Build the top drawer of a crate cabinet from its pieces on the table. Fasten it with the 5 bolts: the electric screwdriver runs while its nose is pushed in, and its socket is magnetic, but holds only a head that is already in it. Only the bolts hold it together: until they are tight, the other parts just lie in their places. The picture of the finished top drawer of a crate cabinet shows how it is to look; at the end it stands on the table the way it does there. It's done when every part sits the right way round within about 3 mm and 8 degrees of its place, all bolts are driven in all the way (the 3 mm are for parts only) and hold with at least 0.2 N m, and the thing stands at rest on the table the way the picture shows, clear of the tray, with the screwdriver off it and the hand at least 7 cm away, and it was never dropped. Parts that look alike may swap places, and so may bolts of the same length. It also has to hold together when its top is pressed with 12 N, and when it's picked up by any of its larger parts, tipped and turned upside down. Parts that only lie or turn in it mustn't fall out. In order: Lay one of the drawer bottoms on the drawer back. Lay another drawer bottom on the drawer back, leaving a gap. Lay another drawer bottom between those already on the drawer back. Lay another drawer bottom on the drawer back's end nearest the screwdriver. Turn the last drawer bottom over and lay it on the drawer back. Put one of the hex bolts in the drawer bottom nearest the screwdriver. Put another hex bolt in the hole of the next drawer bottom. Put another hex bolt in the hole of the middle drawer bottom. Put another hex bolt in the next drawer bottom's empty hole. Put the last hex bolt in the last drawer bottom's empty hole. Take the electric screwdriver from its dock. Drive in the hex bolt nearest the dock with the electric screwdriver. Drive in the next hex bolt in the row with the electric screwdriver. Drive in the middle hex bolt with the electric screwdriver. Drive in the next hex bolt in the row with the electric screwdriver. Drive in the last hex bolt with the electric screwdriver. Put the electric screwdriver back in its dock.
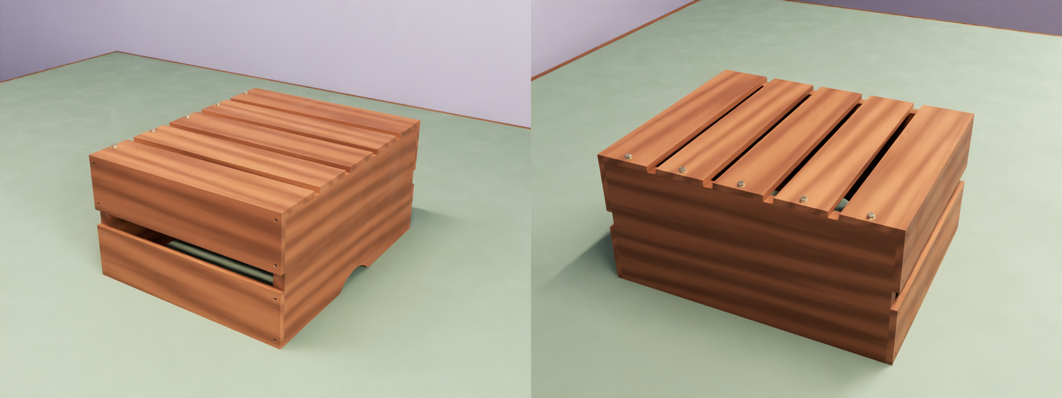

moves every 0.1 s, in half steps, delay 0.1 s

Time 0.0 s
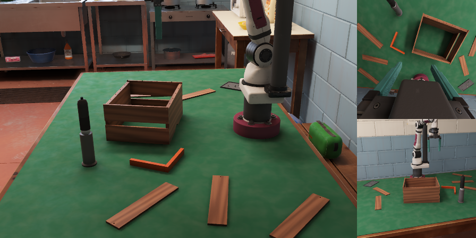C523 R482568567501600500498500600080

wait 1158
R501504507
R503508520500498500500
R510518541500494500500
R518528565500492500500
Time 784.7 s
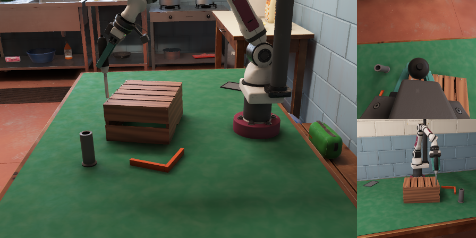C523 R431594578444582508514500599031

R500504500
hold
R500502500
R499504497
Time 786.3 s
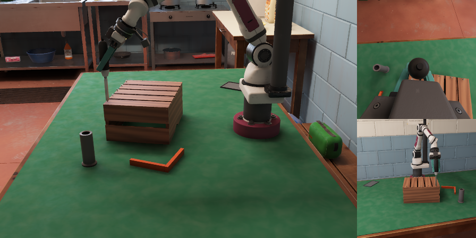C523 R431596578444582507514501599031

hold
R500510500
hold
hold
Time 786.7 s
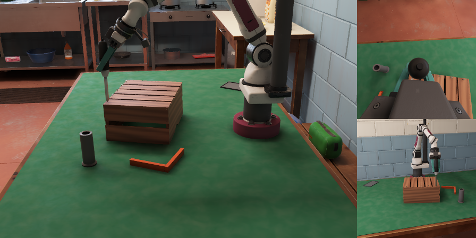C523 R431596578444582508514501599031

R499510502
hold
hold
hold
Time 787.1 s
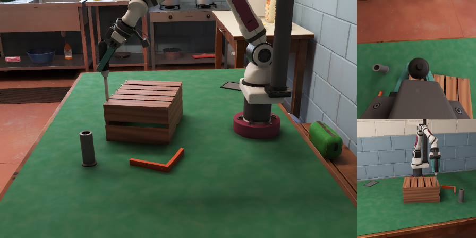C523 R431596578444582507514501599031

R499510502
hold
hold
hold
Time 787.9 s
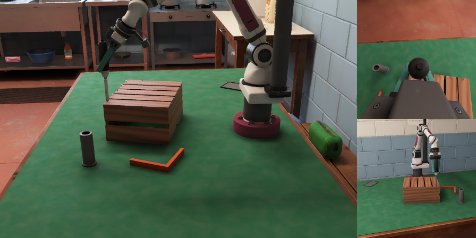C523 R430597578444582508514500599031

hold
R500512500
hold
hold
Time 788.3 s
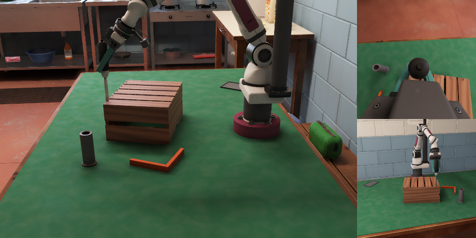C523 R430597578444582508514500599031

hold
hold
hold
R499512502
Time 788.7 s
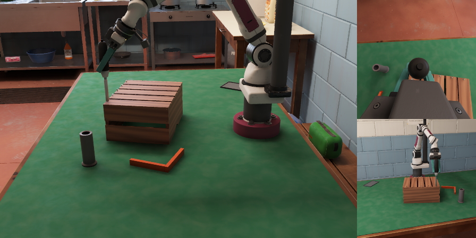C523 R430597578444582508514500599031

hold
hold
hold
R500512500
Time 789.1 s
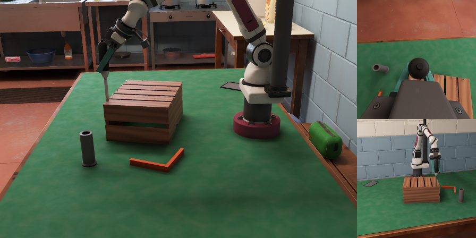C523 R430597578444582508514500599031

hold
R499512502
R499512502
hold
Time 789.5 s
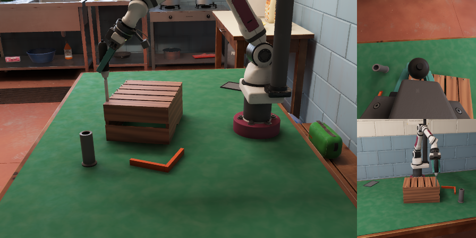C523 R430597578444582507514501599031

hold
hold
hold
hold
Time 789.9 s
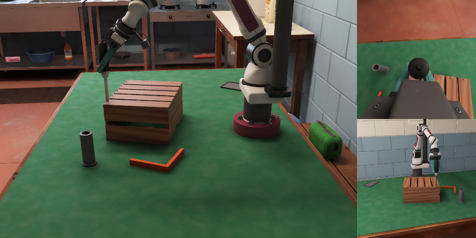C523 R430597578444582508514501599031

hold
hold
hold
hold
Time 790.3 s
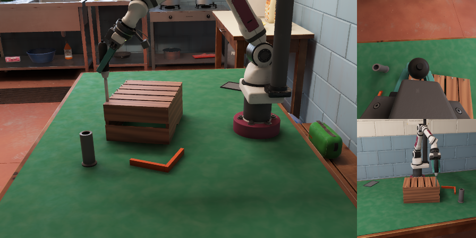C523 R430597578444582507514501599031

hold
hold
hold
hold
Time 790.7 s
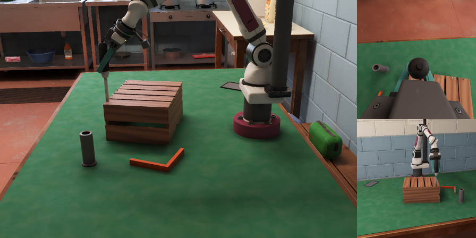C523 R430597578444582508514501599031

hold
hold
hold
hold
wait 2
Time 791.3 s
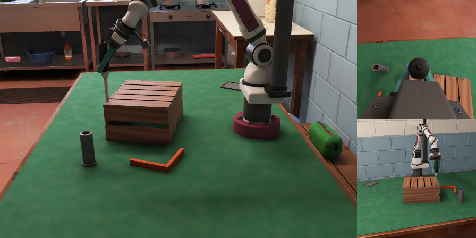C523 R430597578444582508514501599031

hold
hold
hold
hold
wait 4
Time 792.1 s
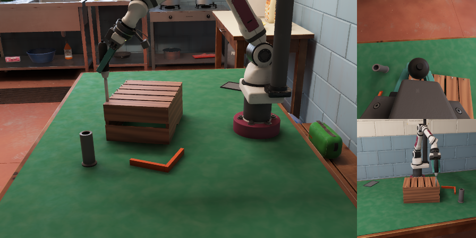C523 R430597578444582508514501599031

R500496500
R500460500
R504442506
R504454522
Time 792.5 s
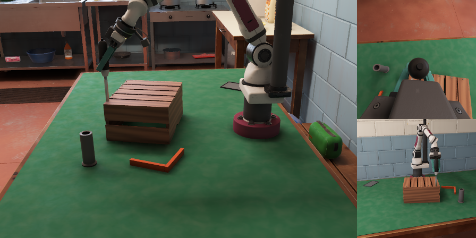C523 R431592578444583508514500599031

R508486542
R512502560
R513508563
R510516546
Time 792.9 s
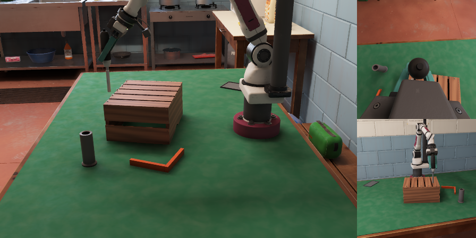C523 R433590587444582507514501599031

R506518523
R503510508
hold
hold
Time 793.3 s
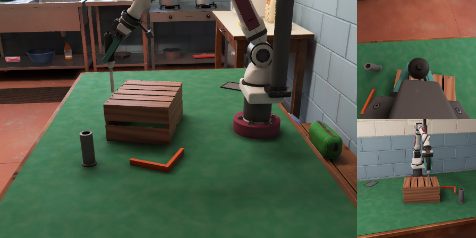C523 R434592592444582508514501599031

hold
hold
hold
hold
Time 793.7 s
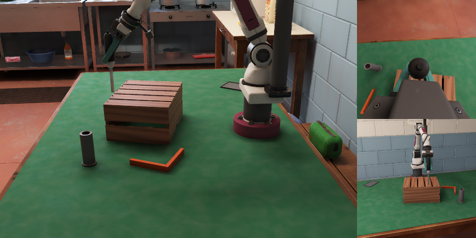C523 R433592592444582508514500599031

hold
hold
hold
hold
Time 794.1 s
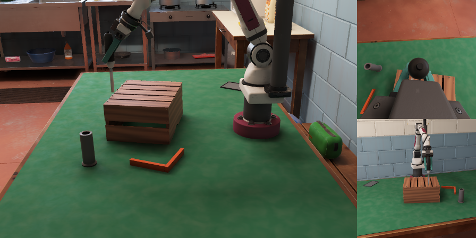C523 R433592592444582508514500599031

hold
hold
hold
hold
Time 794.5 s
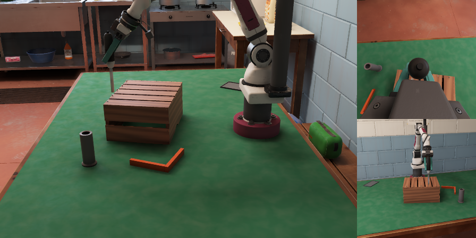C523 R433592592444582508514500599031

hold
hold
hold
hold
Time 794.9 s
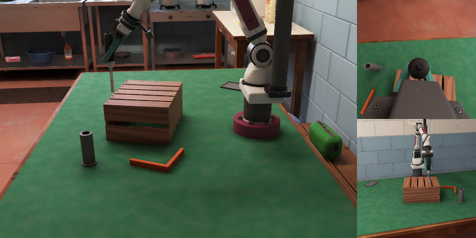C523 R433592592444582508514500599031

hold
hold
hold
hold
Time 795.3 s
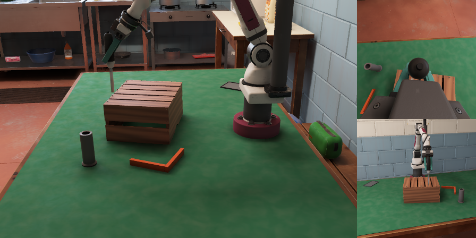C523 R433592592444582508514500599031

hold
hold
hold
hold
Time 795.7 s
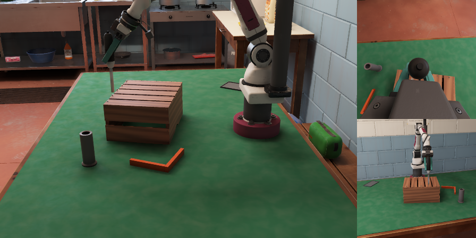C523 R433592592444582508514500599031

hold
hold
hold
hold
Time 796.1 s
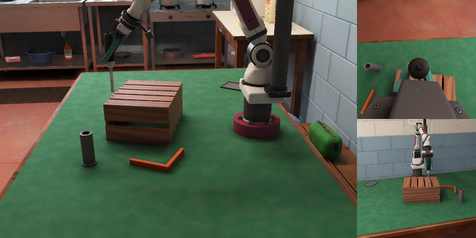C523 R433592592444582508514500599031

hold
hold
hold
hold
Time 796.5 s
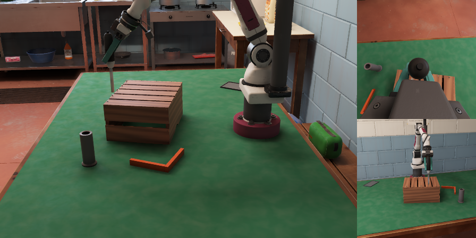C523 R433592592444582508514500599031

hold
hold
hold
hold
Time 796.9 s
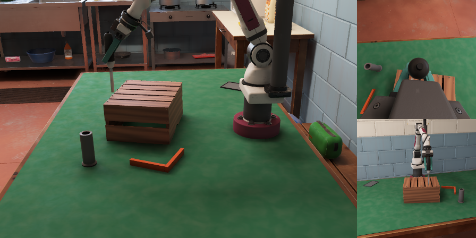C523 R433592592444582508514500599031

hold
hold
hold
hold
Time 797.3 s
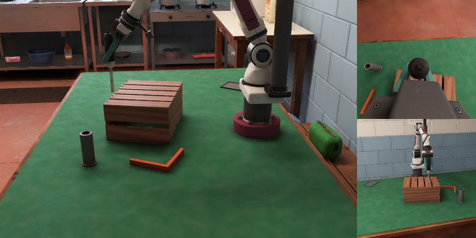C523 R433592592444582508514500599031

hold
hold
hold
hold
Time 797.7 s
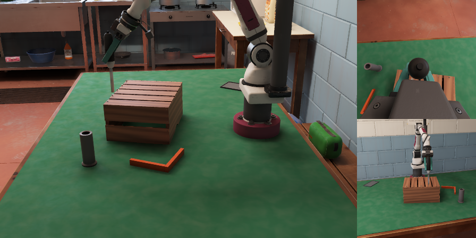C523 R433592592444582508514500599031

hold
hold
hold
hold
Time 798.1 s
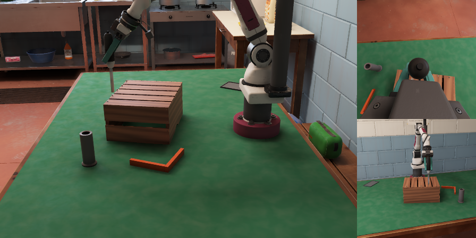C523 R433592592444582508514500599031

hold
hold
hold
hold
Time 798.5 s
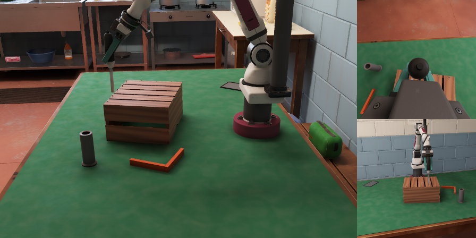C523 R433592592444582508514500599031

hold
hold
hold
hold
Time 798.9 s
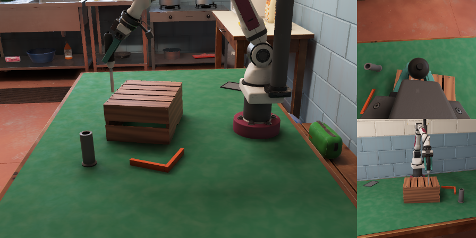C523 R433592592444582508514500599031

hold
hold
hold
hold
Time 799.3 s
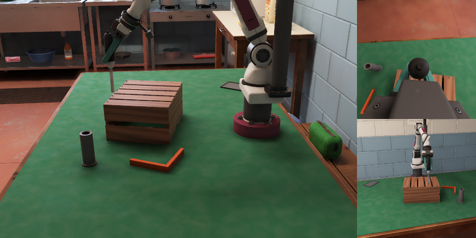C523 R433592592444582508514500599031

hold
hold
hold
hold
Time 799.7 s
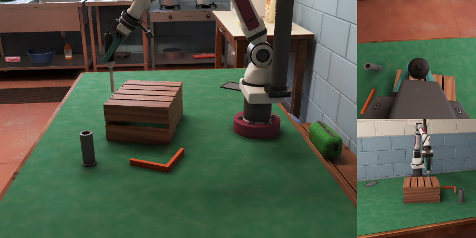C523 R433592592444582508514500599031

hold
hold
hold
hold
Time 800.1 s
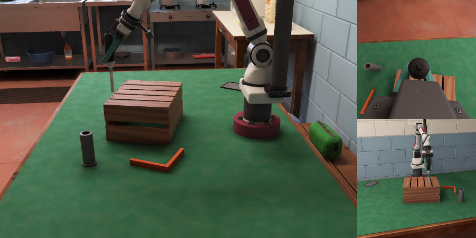C523 R433592592444582508514500599031

hold
hold
hold
hold
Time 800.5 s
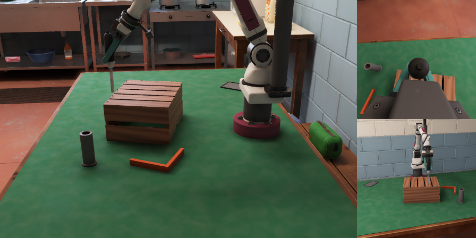C523 R433592592444582508514500599031

hold
hold
hold
hold
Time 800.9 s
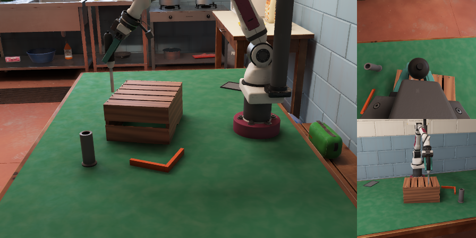C523 R433592592444582508514500599031

hold
hold
hold
hold
